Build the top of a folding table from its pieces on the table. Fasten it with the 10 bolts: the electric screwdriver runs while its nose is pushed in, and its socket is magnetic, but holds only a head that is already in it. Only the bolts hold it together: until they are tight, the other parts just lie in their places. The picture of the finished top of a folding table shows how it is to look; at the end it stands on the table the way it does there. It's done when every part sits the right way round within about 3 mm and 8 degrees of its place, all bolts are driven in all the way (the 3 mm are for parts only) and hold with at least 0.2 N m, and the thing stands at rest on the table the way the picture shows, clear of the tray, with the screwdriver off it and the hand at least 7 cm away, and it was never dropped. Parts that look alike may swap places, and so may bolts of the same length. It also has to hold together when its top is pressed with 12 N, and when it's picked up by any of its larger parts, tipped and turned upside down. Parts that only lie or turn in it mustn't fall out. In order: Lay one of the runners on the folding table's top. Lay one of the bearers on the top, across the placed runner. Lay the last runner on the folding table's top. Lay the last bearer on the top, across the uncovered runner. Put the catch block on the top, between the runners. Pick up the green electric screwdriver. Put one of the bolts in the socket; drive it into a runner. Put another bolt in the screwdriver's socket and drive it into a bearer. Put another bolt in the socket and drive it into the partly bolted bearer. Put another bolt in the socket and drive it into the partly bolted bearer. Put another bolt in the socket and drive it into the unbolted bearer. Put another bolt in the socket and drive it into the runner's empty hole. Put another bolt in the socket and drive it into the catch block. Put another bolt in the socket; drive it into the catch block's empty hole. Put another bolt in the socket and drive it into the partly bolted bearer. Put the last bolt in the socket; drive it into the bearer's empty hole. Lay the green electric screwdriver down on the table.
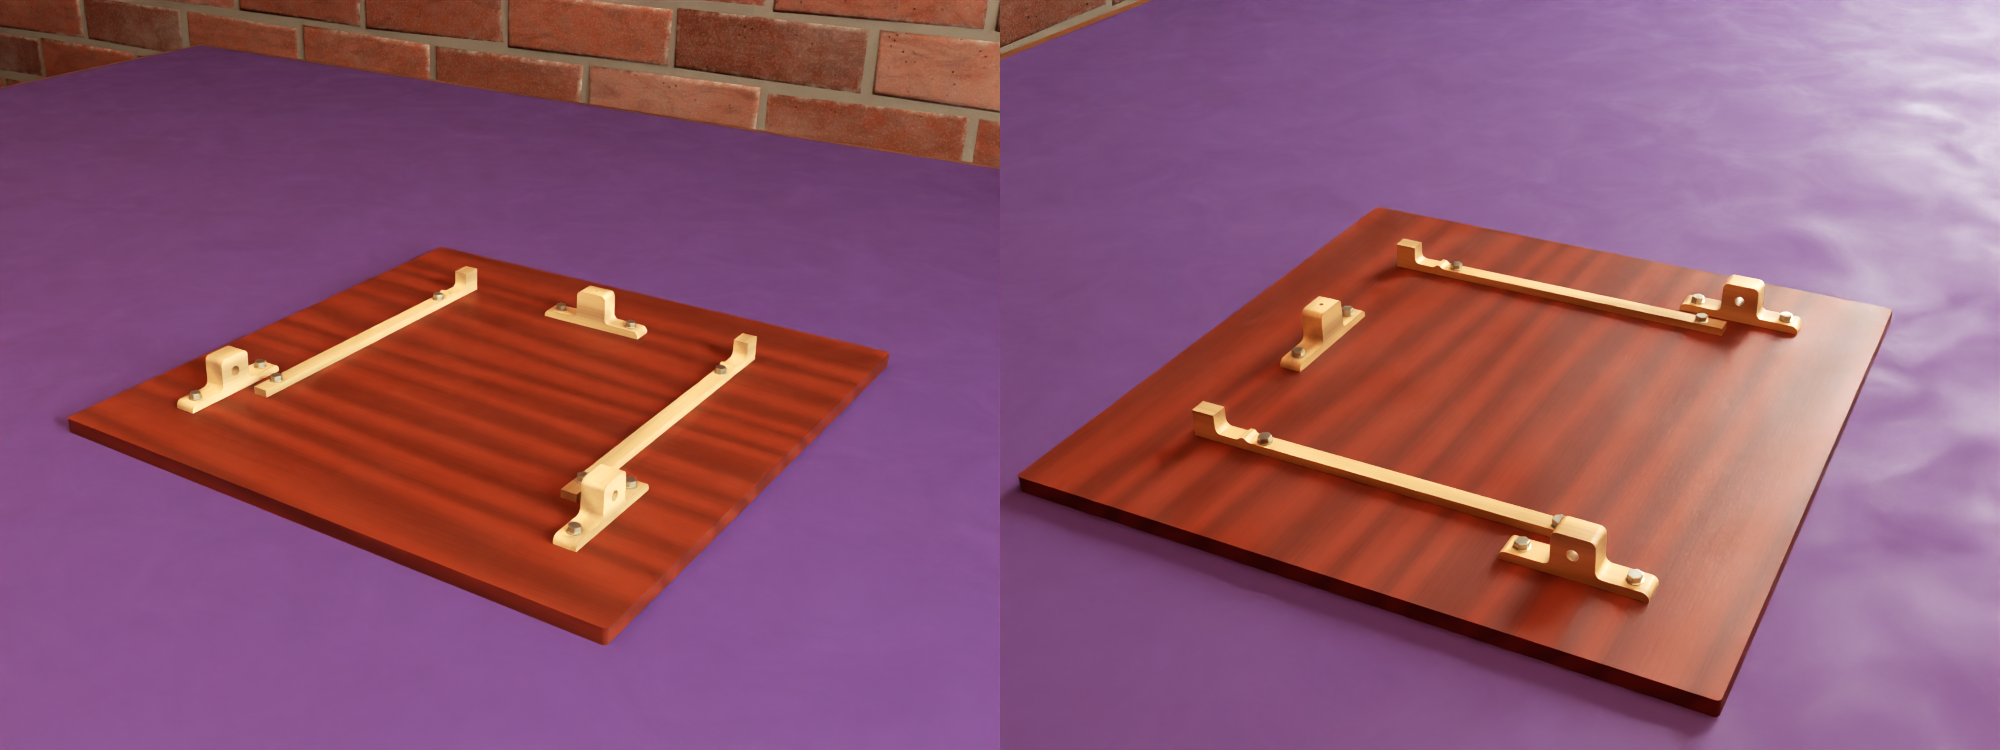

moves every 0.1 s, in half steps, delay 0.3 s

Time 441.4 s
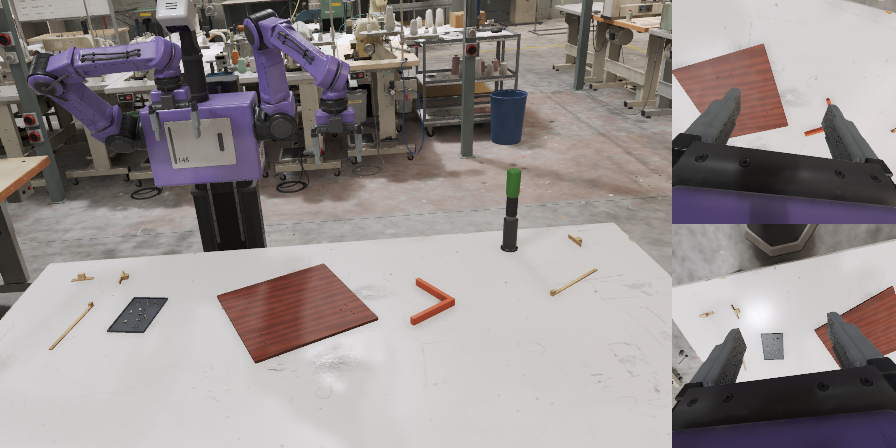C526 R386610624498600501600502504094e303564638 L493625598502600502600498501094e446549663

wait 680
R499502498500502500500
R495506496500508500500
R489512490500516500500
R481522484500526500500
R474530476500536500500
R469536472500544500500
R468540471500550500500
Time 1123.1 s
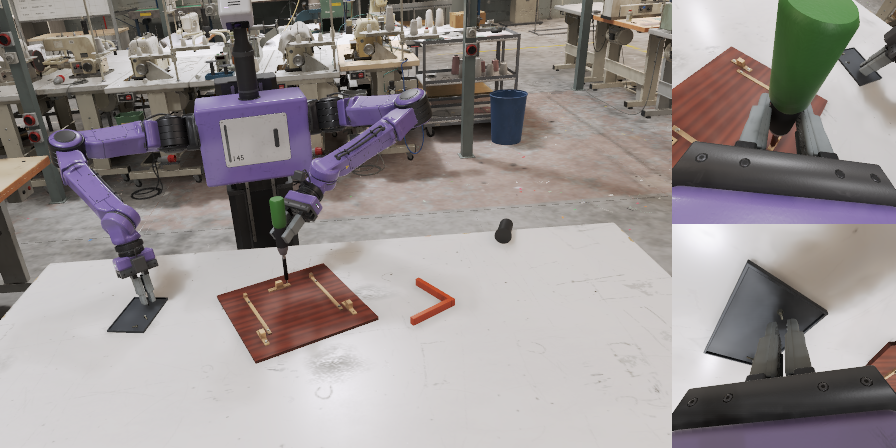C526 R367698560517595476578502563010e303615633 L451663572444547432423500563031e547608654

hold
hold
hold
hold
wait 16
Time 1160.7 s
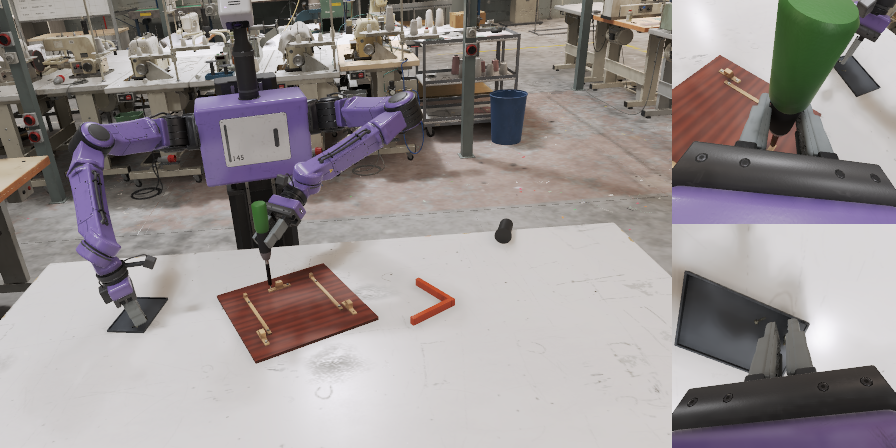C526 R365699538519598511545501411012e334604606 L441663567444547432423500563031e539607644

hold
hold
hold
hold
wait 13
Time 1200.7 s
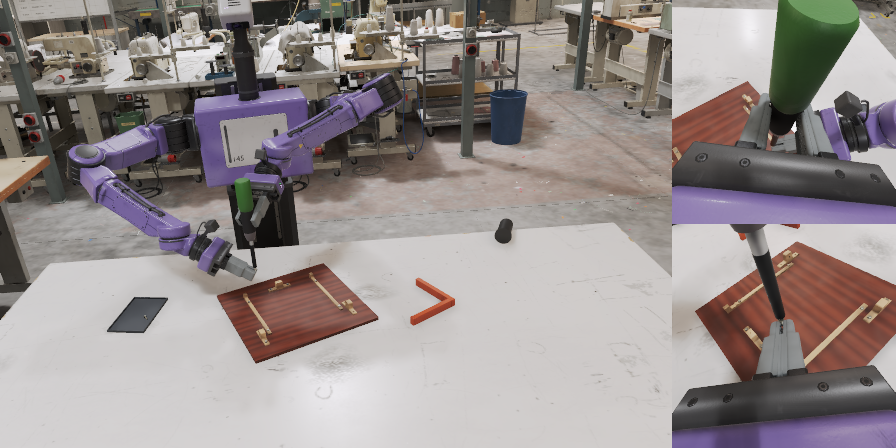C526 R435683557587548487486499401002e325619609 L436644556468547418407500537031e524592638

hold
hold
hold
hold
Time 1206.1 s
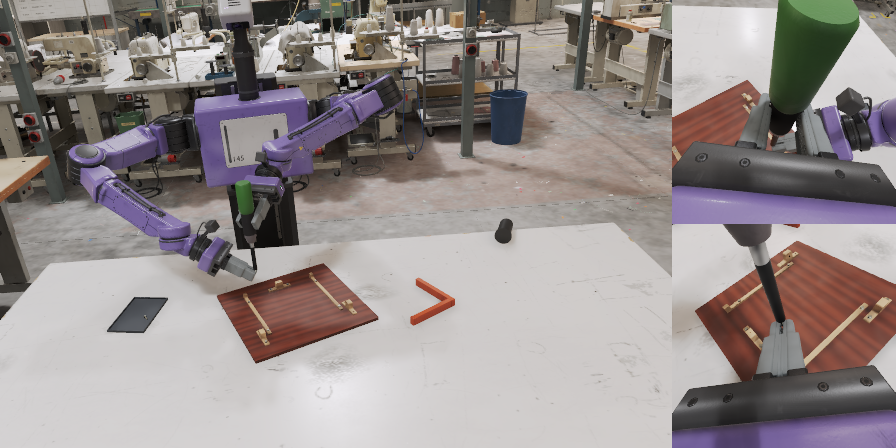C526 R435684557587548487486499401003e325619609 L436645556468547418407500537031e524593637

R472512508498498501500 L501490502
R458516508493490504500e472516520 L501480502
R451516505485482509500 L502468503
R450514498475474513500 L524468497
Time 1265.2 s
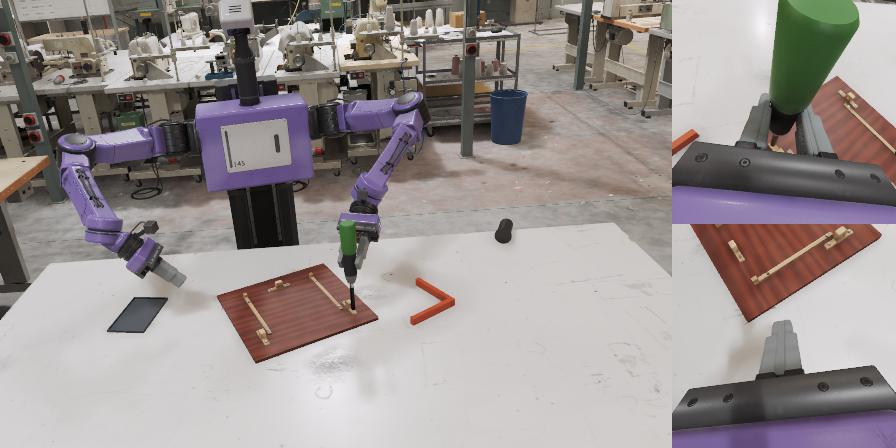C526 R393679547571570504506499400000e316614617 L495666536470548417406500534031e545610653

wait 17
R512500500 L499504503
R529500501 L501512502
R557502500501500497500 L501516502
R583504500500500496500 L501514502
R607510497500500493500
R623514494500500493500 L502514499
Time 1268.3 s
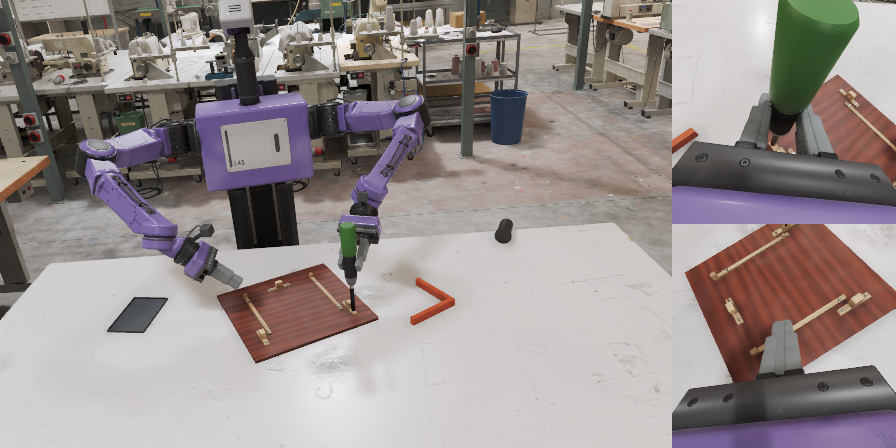C526 R433683546577564505507500400000e340616602 L495667536470547417406500534031e546612653

R637512497499500491500
R630514497499502491500 L502512499
R612524499
R589536499500502496500
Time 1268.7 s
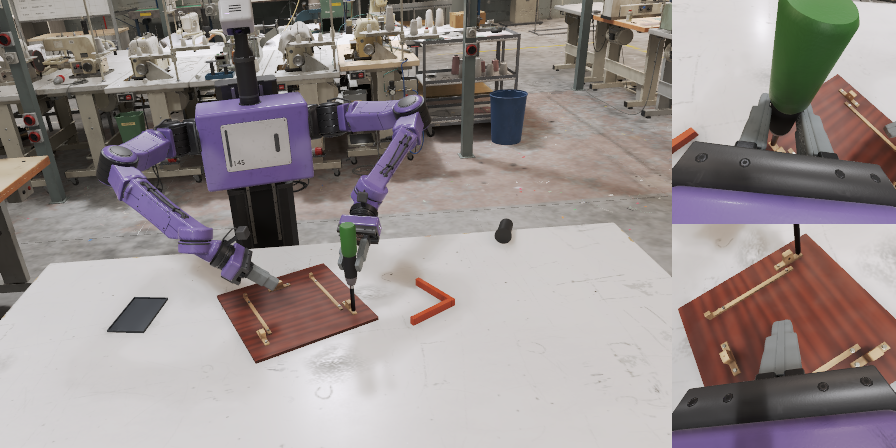C526 R455685546579561505507500400000e356620597 L495667536470547417406500534031e546612653

R560552498 L500512500
R533564496
R514560496
R506548499499500498500
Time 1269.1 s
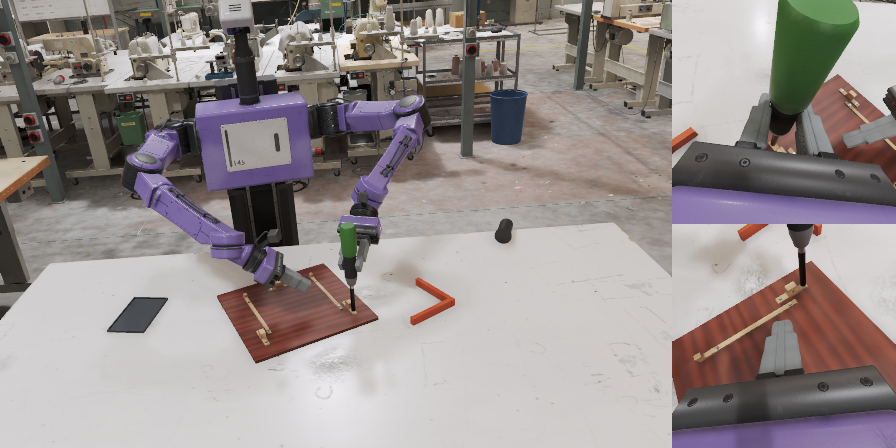C526 R472689546581559505506500400000e370626596 L495667536470547417406500534031e546613653

R502534499 L502512499
R500526500
R500518500
L500512500
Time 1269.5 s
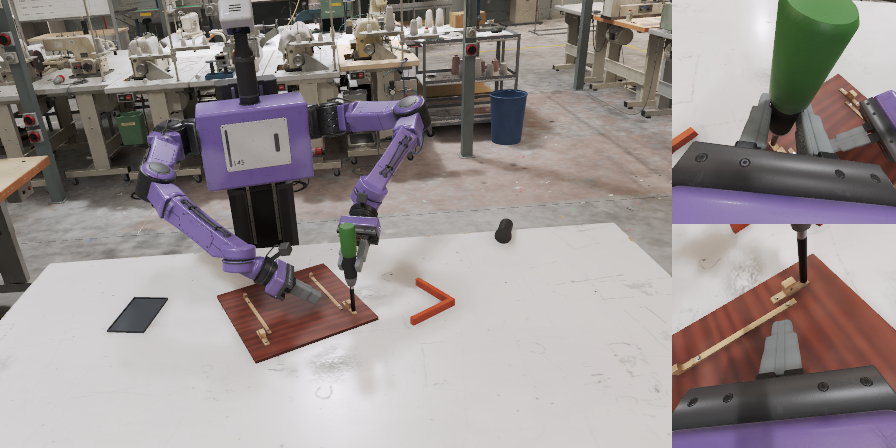C526 R475698545581558505507499400000e373632597 L495668536471547417406501534031e546613653

R499506498
hold
hold
hold
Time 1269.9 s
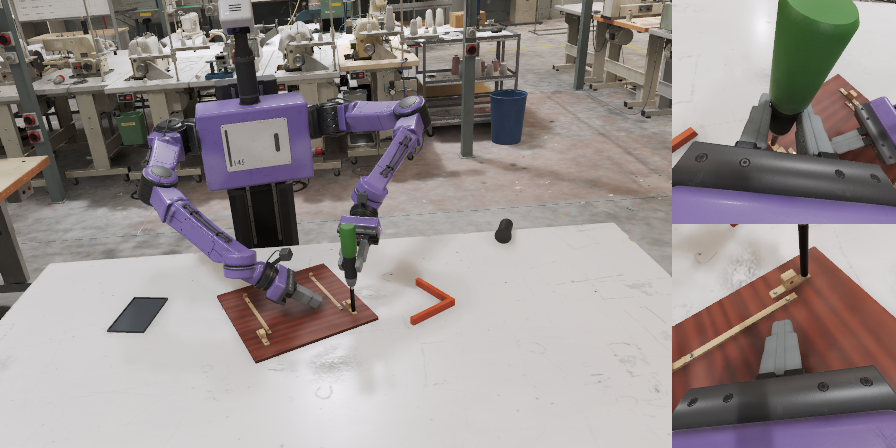C526 R475699546582557505506499400000e374633597 L495668536471547417406501534031e546613653

hold
hold
hold
hold
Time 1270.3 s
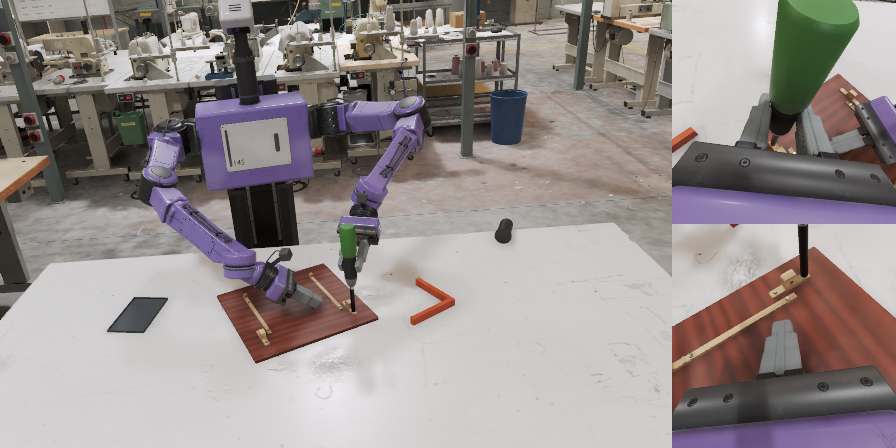C526 R475699546582557505506499400000e374633597 L495668536471547417406501534031e546614653

hold
hold
hold
hold
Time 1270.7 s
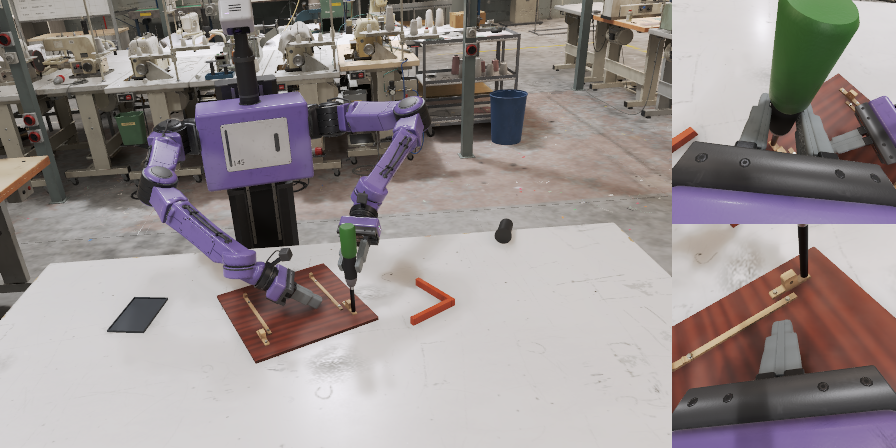C526 R475699546582557505506499400000e373633597 L495668536471547417406501534031e546613653

hold
hold
hold
hold
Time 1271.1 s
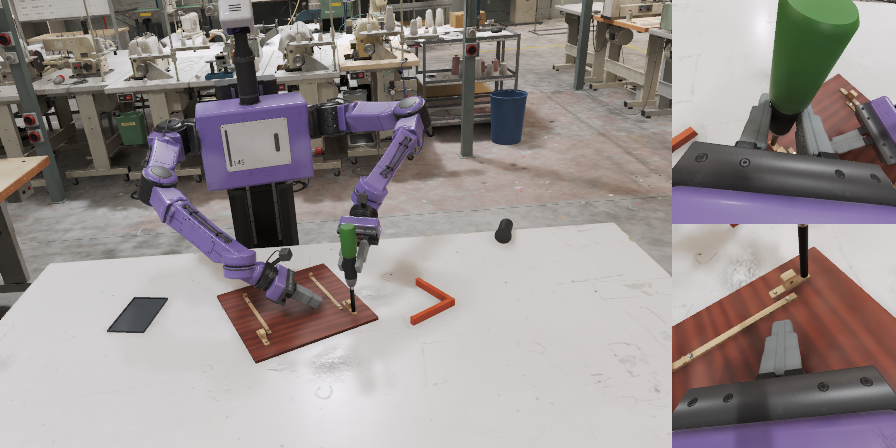C526 R475699546582557505506499400000e373633597 L495668536471547417406501534031e546614653

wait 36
L502508499503498501500
L502504499503496501500
L501496497503494501500
L502482499
L502468499500496500500
L501450497
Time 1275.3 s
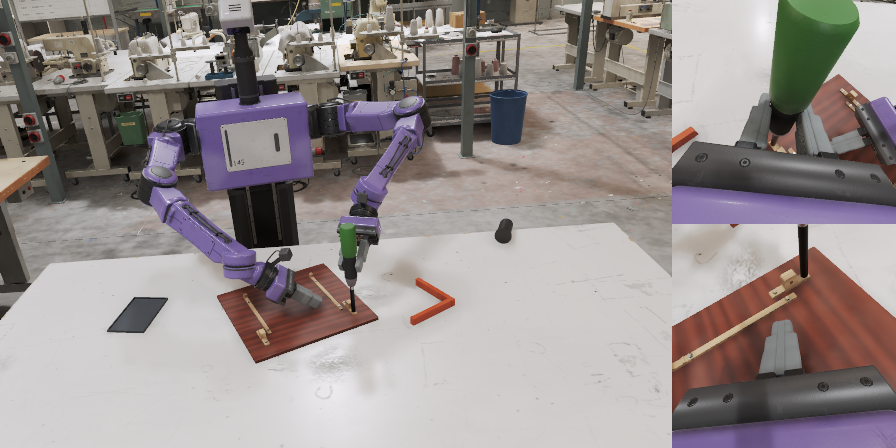C526 R475699545582557505506499400000e373633597 L495667536472547416405500532031e546613653

R498502501 L500436500
R498488501 L498434501
R497466502e485480495 L500438504504500500500
R492434503 L505440516513502494500
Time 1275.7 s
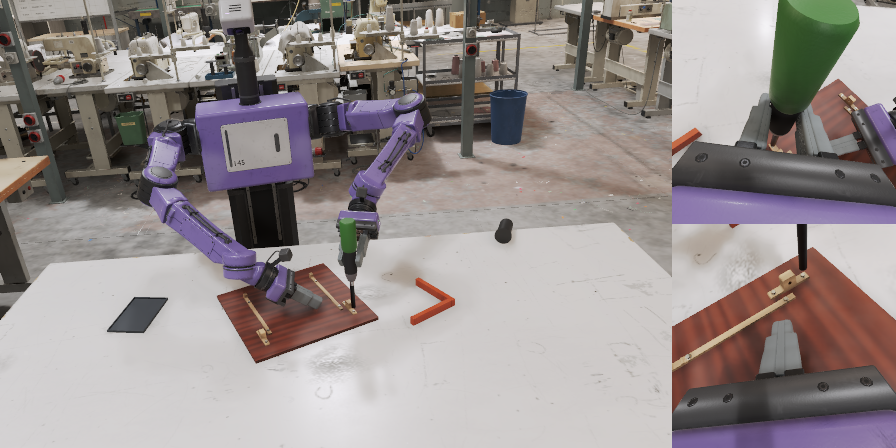C526 R475699545582557505506499400000e373633597 L495662536473547416405500531031e546609653

R478412507500500500514 L515448531522502491500
R454400512500500500509 L522472547533504484500
R427406519500500500509 L528502560541504482500
R405416526 L532526567547506480500
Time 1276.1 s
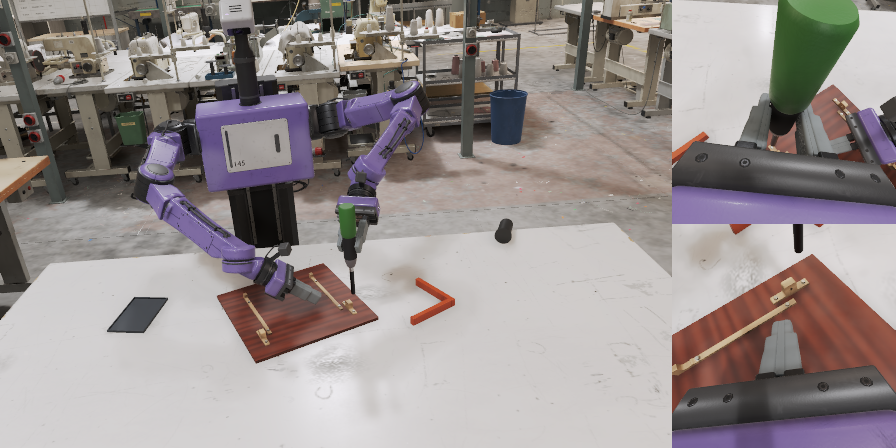C526 R474692545582558505506499400007e370628596 L496653537474552419405501531031e544599655

R391428530500500500515 L532536570549506481500
R385434534e380448530 L531538573549506481500
R386440536500498500505 L531538573549506481500
R398448533 L531538573549506481500
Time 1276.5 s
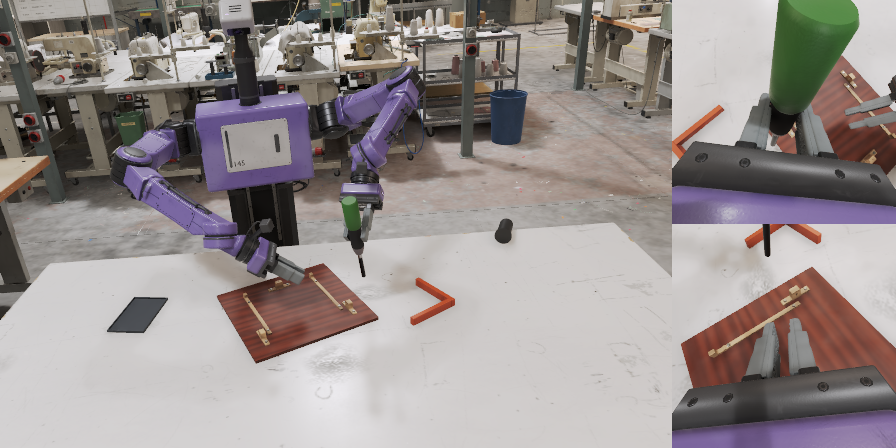C526 R462678548582558504505499400023e355616597 L501655547478572434406503534031e542592658

R415458529 L534538573549506481500
R438468525 L534538573549506481500
R455476519 L535538575548506479500
L535536575550506478500
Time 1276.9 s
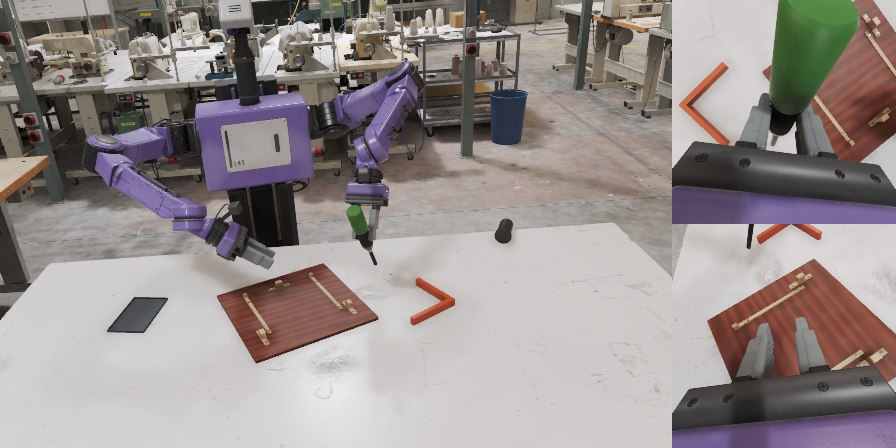C526 R445670553582558504506498400028e338610603 L506661558485588455407503538031e541590658

R485494507503500501505 L535534575550506478500
L534534573550506478500
R498498501 L534534573549506481500
R500498500500500500497 L536532574548504479500
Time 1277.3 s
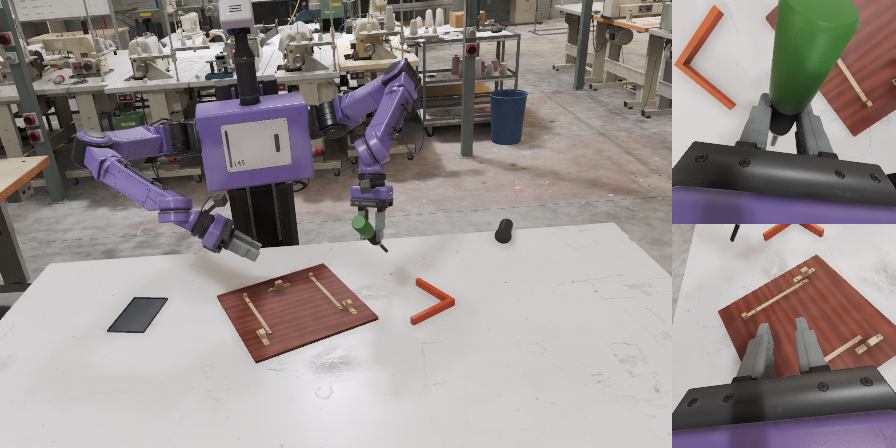C526 R440667555582558504506499400028e333608606 L511667569494598480409503541031e538588656

L536530574548504479500
L535530572550506478500
L534534570548506479500
L534546566547504480500
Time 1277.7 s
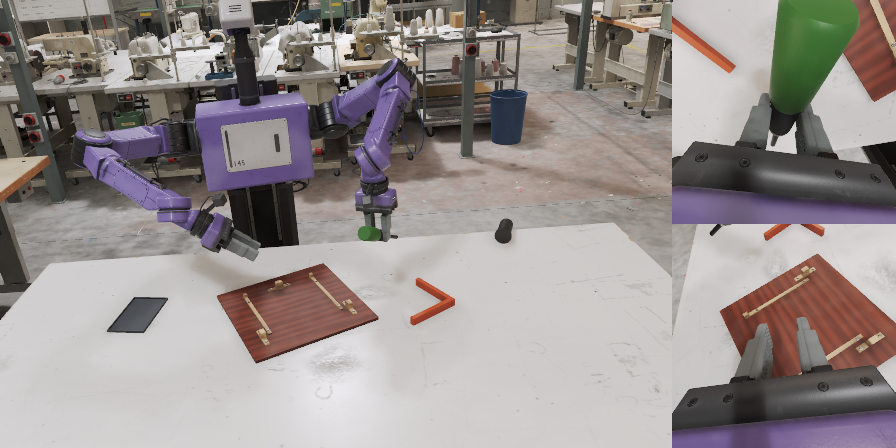C526 R440667555582558504506499400030e333608606 L516673580504600506411501545031e534586652

L530558556539504483500
L523570545529504487500
L515576531521502492500
L509578518513502494500
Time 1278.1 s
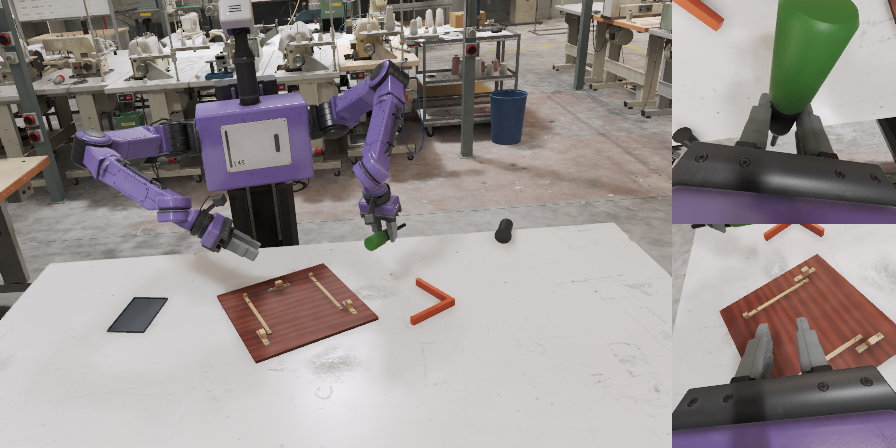C526 R440666555582558504506499400030e333608606 L521680590515594530412499547031e529588646

L505576511
L503566505
L501550502
hold
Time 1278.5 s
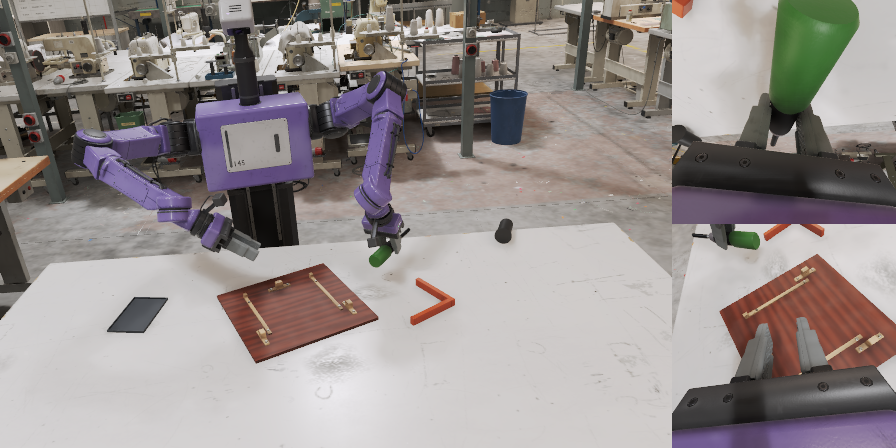C526 R440666555581558504506499400030e333608606 L524692594519590539412498548031e527594641

L500512500
hold
hold
hold
